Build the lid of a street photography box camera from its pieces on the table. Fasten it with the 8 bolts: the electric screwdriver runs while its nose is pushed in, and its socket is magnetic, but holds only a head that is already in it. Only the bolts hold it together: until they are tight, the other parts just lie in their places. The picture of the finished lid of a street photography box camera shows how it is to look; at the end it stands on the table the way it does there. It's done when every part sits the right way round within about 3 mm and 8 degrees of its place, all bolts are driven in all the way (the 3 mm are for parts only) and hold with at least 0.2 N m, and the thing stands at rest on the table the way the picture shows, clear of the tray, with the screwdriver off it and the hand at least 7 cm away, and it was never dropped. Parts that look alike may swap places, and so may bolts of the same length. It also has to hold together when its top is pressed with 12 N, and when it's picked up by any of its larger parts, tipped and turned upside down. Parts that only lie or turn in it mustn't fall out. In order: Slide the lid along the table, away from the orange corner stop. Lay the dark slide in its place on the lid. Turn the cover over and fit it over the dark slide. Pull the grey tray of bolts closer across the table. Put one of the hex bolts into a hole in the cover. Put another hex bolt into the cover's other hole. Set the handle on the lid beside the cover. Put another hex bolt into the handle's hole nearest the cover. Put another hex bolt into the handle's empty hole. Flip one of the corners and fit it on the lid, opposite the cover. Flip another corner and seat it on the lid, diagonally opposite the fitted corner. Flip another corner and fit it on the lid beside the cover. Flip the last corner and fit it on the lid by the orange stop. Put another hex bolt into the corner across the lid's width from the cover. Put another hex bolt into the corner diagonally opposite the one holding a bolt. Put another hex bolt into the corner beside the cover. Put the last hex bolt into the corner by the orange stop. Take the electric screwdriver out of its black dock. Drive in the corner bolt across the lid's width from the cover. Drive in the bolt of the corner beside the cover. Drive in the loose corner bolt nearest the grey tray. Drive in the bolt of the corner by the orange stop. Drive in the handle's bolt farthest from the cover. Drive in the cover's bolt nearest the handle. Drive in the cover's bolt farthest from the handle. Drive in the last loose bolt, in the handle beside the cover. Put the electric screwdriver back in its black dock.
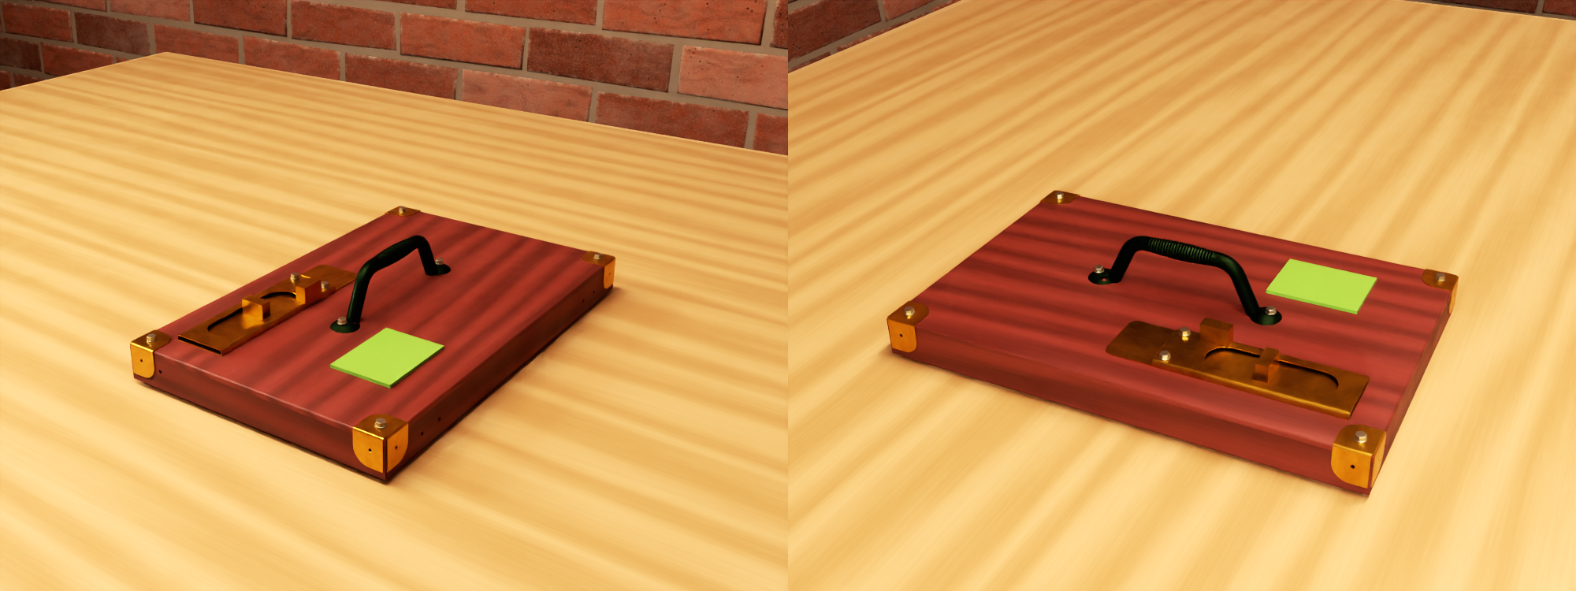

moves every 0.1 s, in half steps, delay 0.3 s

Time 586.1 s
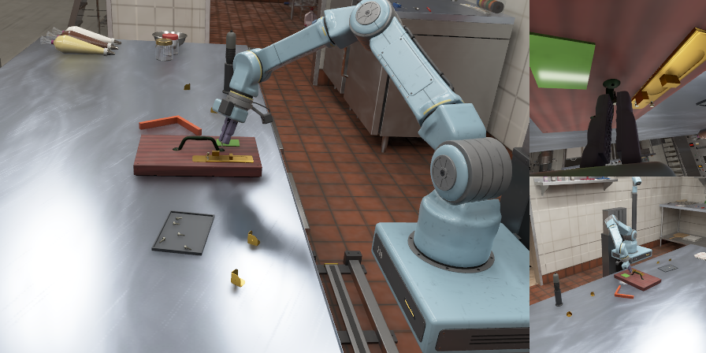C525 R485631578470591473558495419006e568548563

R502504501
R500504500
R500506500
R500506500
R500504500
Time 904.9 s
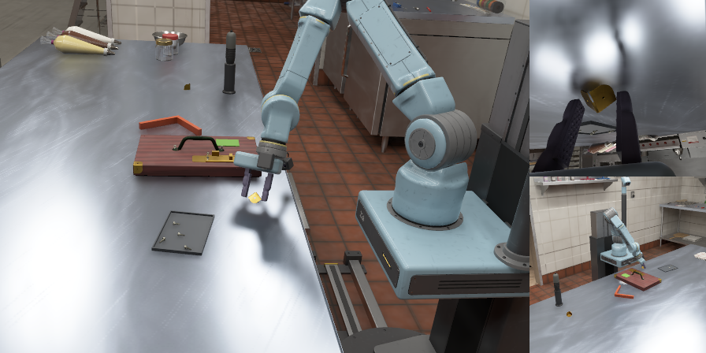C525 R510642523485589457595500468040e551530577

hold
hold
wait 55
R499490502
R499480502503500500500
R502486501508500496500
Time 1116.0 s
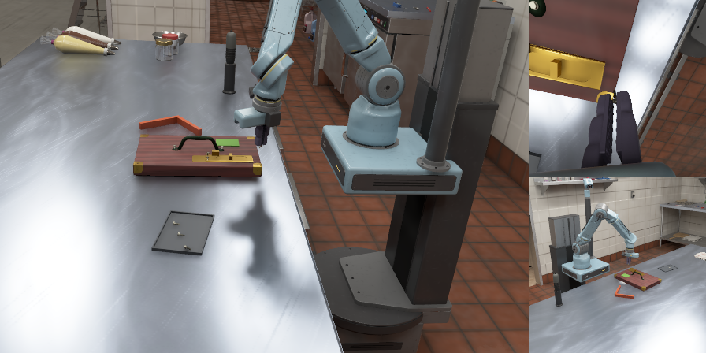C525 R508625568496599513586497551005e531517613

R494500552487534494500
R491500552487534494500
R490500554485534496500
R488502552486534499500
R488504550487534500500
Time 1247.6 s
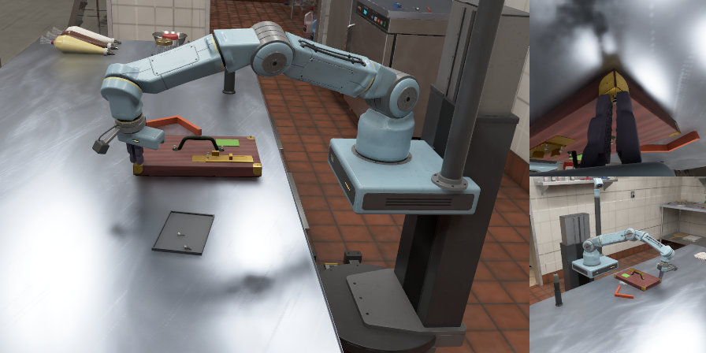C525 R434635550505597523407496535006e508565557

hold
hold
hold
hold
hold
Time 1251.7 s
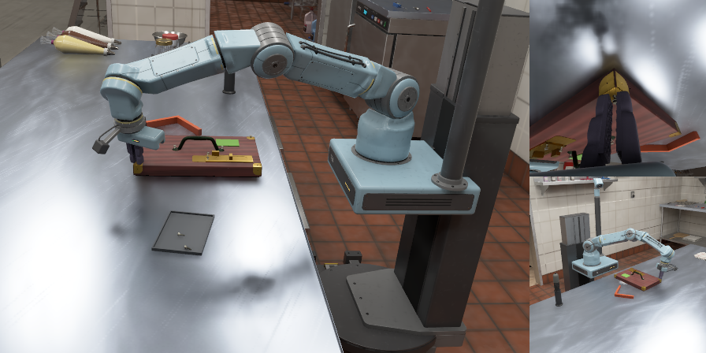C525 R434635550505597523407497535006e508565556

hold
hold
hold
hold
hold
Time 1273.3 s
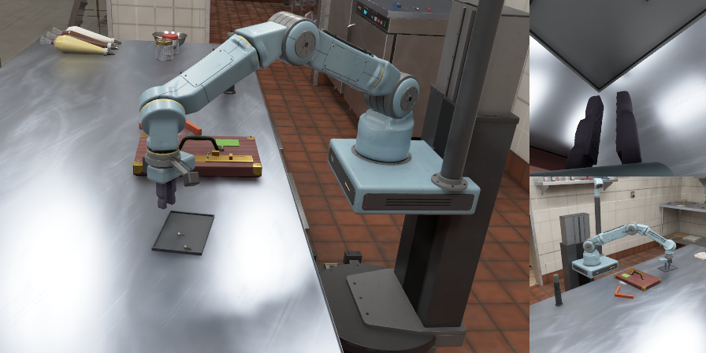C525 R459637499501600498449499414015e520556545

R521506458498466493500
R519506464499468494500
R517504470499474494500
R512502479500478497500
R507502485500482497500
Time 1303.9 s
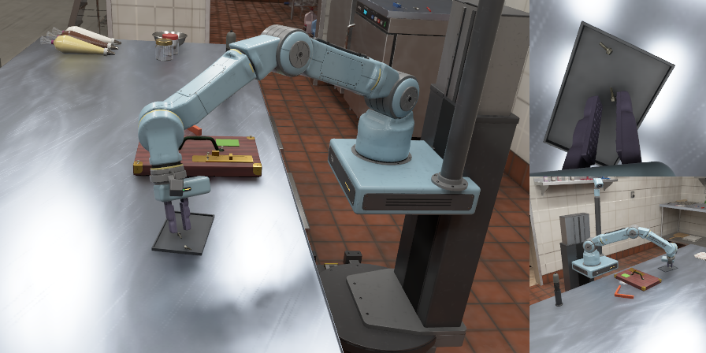C525 R468640481521592466414500449017e517562545

R498500499484500492500
R500500500486500491503
R500498500488500493503
R497498500488500493495
R498498499488500493500
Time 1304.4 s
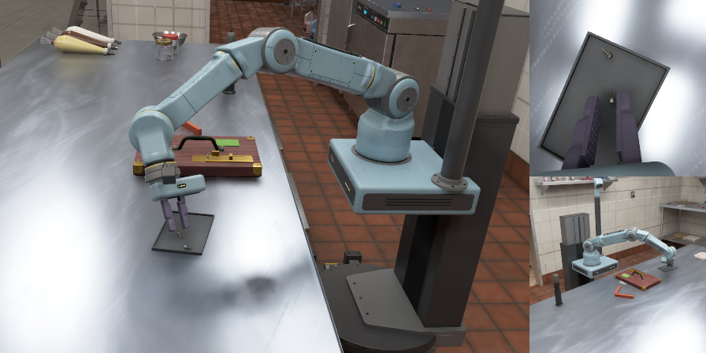C525 R467639481530580449414499449017e510565554

R500498500488500493500
R500496500488500493500
R499498502488500493500
R500500500489500494500
R500500500489500494500
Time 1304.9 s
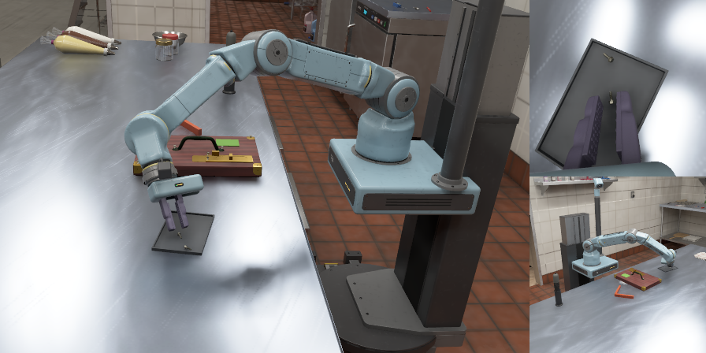C525 R467638481535572440414499449016e507567558

R498500499491500492500
R497500500489500494500
R500500500489500494500
R500498500491500495500
R500498500494500495500
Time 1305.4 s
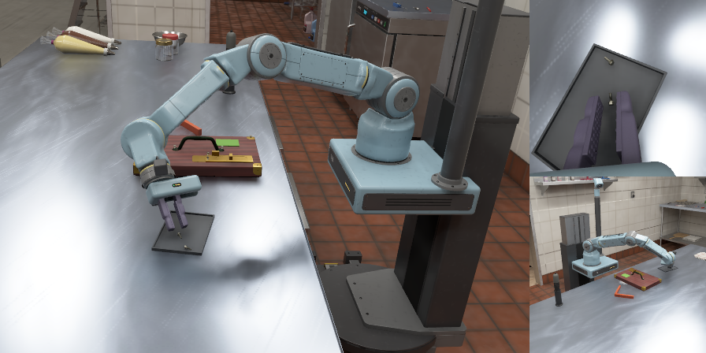C525 R467638481540563433414500449016e504571561

R500500500497500497500
hold
R500500500
hold
hold
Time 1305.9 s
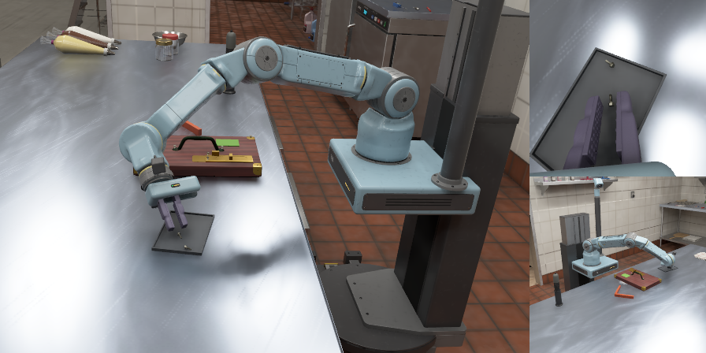C525 R467638481542557430414500449016e502573564

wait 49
R500500500500500500496
R504502501500498500500
R506506502500496500500
R506508502500496500500
R506510502500496500500
R504510501
R502508501
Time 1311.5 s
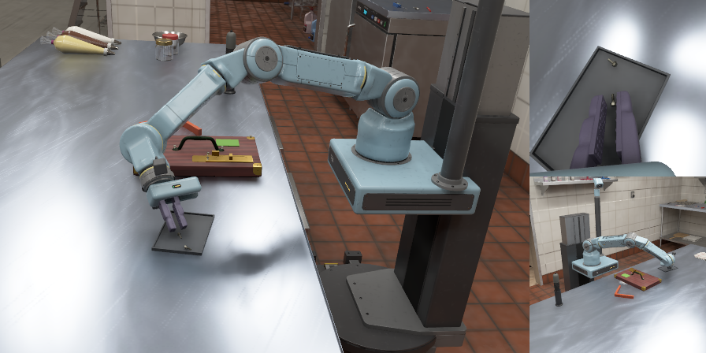C525 R468639481543558430415500447012e502574564

R500506500500500500503
R500502500
R500500500500500500495
hold
hold
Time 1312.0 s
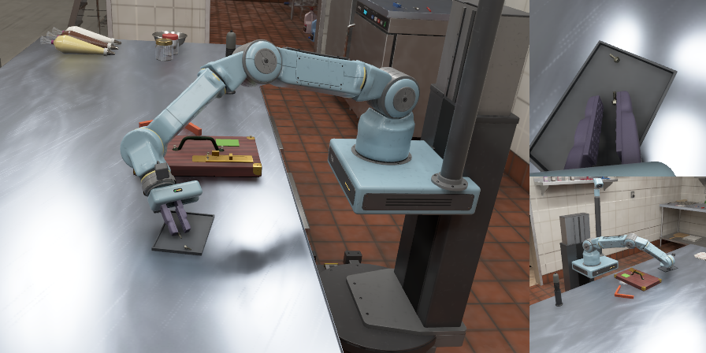C525 R468641481544558431416500446015e502575564

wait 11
R500502500
R500504500
R500504500
R500500500
hold
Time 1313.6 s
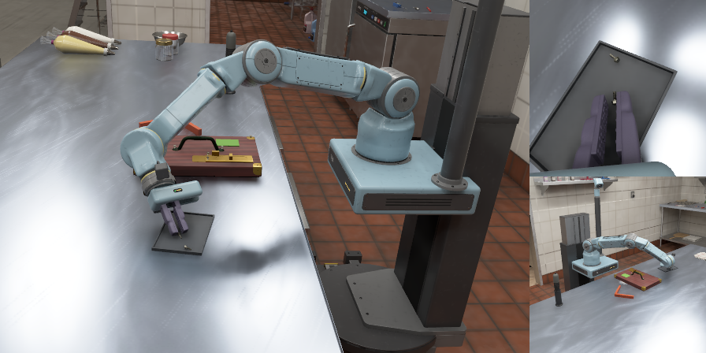C525 R468641481544558431416500446010e502575564

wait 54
R500500500500500500489
hold
hold
hold
hold
hold
hold
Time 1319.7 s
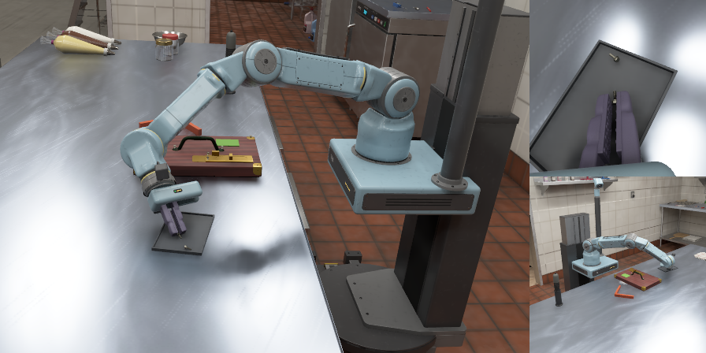C525 R468641481544558431416500446006e502575563

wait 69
R500490500
R500476500
R503466505503496503500
R507466513511492506500
R516470528517488511500
R525474546521482515500
R530478561523480519500
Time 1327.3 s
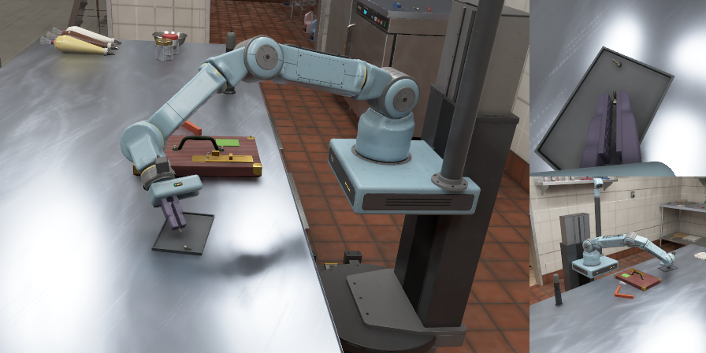C525 R469637482544558432416500445006e503572564

R534484566525480520500
R537486572525478520500
R538488574525478520500
R538488577522480523500
R538486577522480523500
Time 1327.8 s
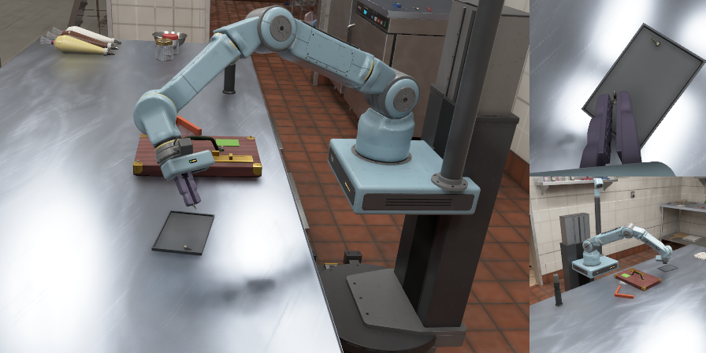C525 R475630495543576452426499433006e509553565

R539488578522478523500
R542490575519478524500
R539490576518480525500
R536492576517480527500
R538496577517480527500
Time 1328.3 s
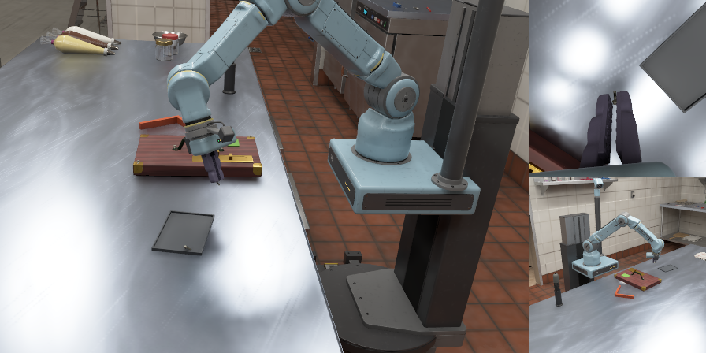C525 R486627515532592476440500420006e522533569

R538498577517480527500
R538500574516480528500
R537502572514480530500
R534504566513480529500
R531506564511480527500
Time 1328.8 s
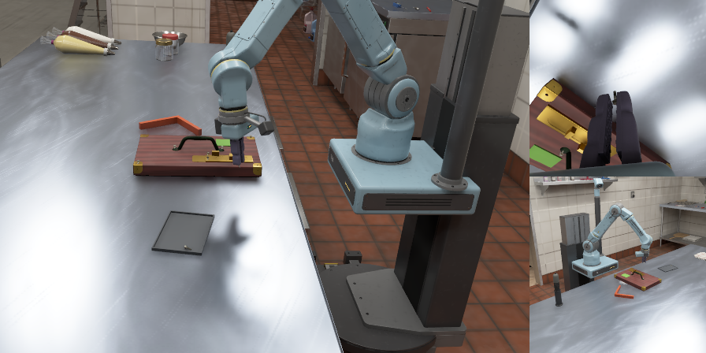C525 R496625536511599495456501410006e538517573

R525510551510482526500
R521514535508484525500
R513522519505490517500
R506528508502496507500
R500522503
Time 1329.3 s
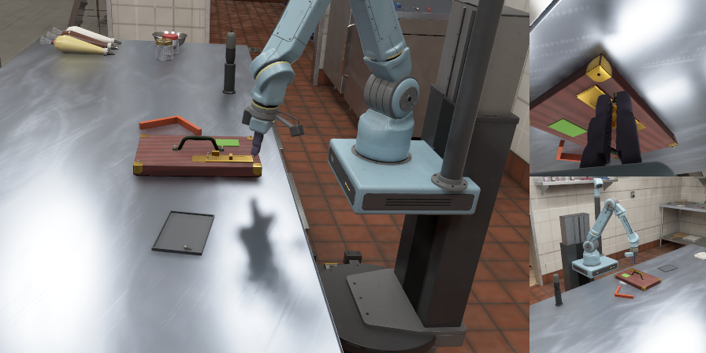C525 R505626554484599506473502404006e553509573

R500510500
hold
hold
hold
hold
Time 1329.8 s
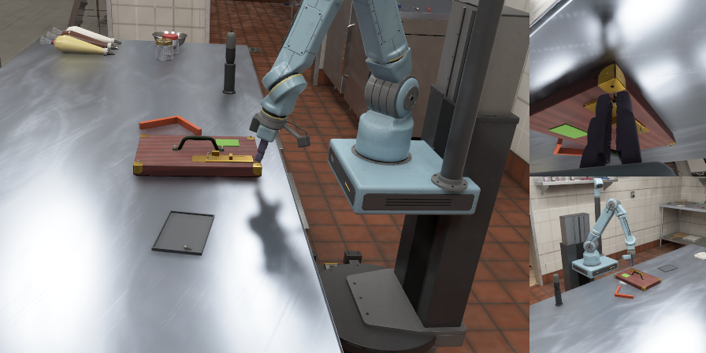C525 R507632556477597507477502403006e555510567

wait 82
R500502500
R500504503497502500500
R501504506496502499500
R499504504
R499504502
R501504498
R500504500
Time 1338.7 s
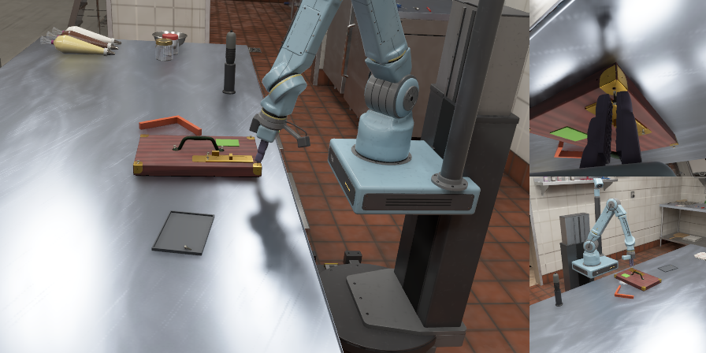C525 R507632557477597506476500403006e554510568

R500506500
hold
R502504501
R502504501
R500504500
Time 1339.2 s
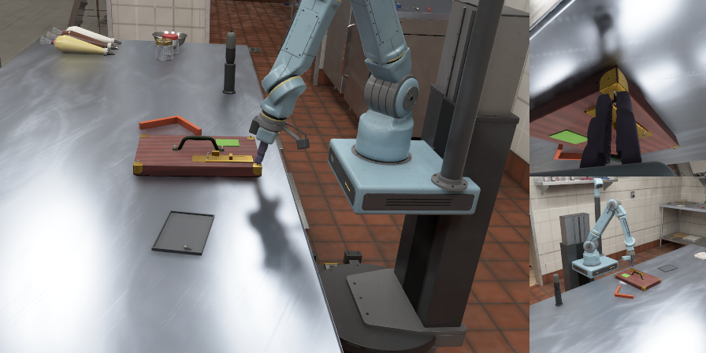C525 R507634557477597506476500403006e553511567

R500504500
R500504500
R503504500
R501504498
R500500500
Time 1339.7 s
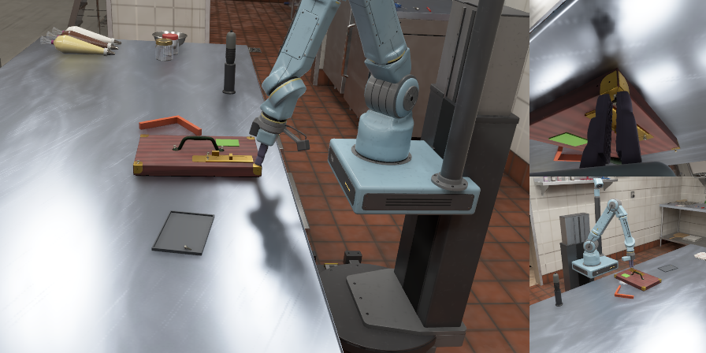C525 R507635557477597506476500403006e553512566

hold
hold
hold
hold
hold
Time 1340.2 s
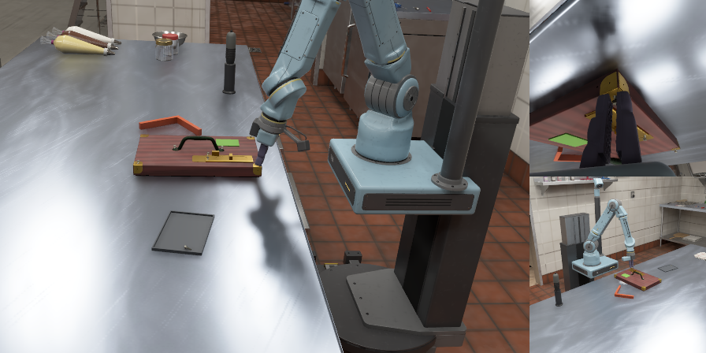C525 R507635557477597506476500403006e553512566

hold
hold
hold
hold
hold
hold
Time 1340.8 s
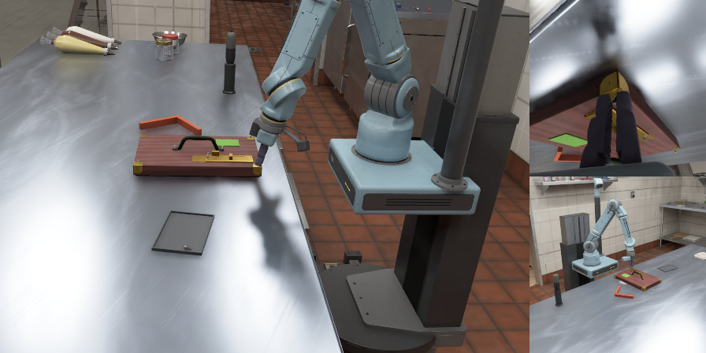C525 R507635557477597506476500403006e553512566

hold
hold
hold
hold
hold
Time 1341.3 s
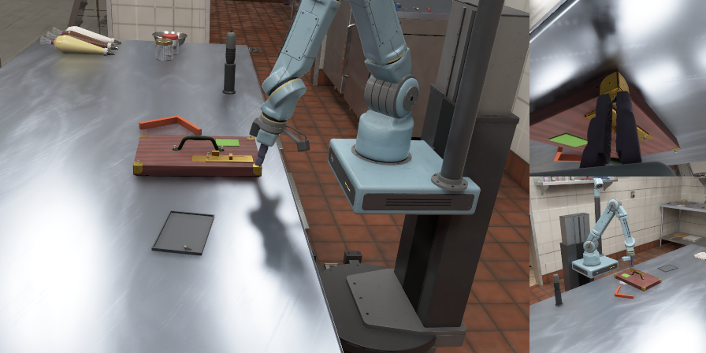C525 R507635557477597506476500403006e553512566

hold
hold
hold
hold
hold
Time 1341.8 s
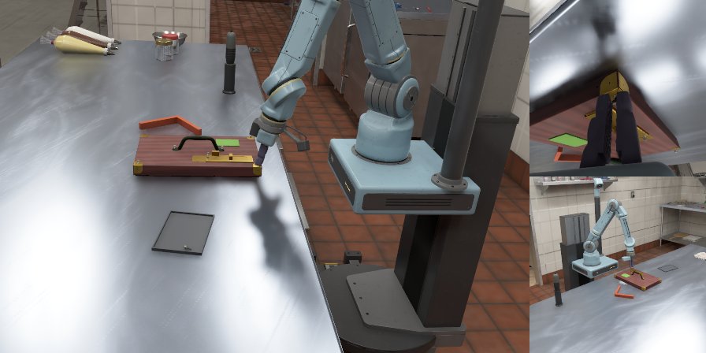C525 R507635557477597506476500403006e553512566

hold
hold
hold
hold
hold
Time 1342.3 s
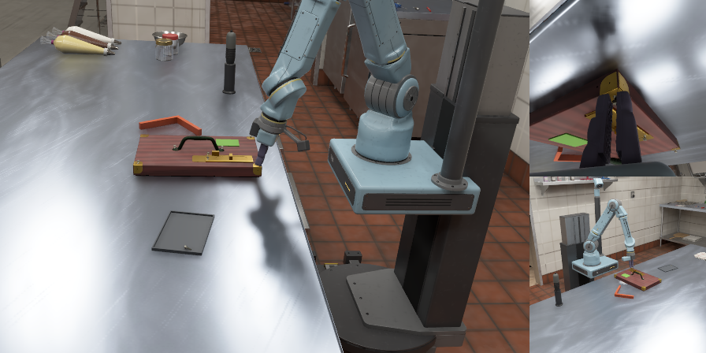C525 R507635557477597506476500403006e553512566

hold
hold
hold
hold
hold
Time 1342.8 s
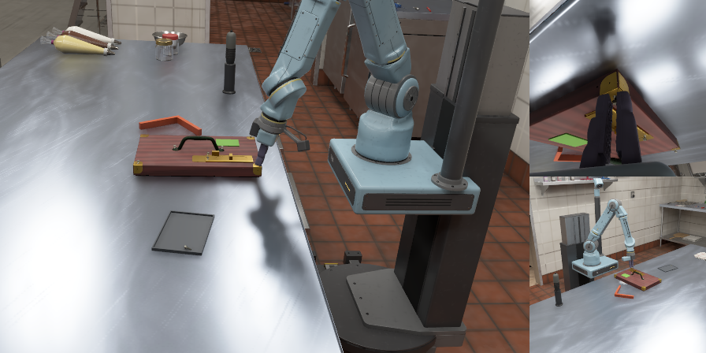C525 R507635557477597506476500403006e553512566

hold
hold
hold
hold
hold
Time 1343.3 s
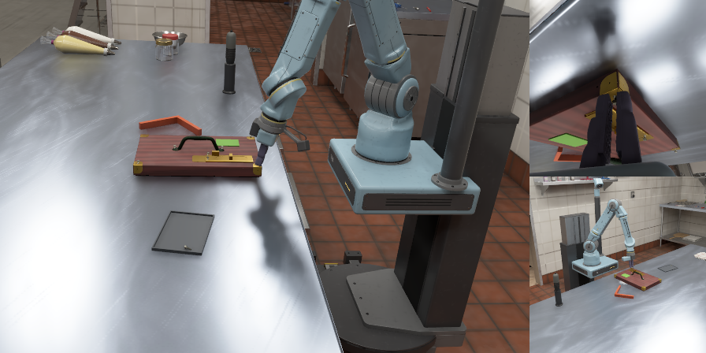C525 R507635557477597506476500403006e553512566

hold
hold
hold
hold
hold
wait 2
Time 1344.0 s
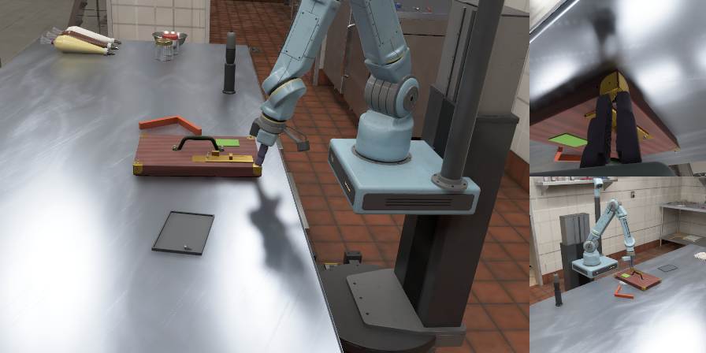C525 R507635557477597506476500403006e553512566

hold
hold
hold
hold
hold
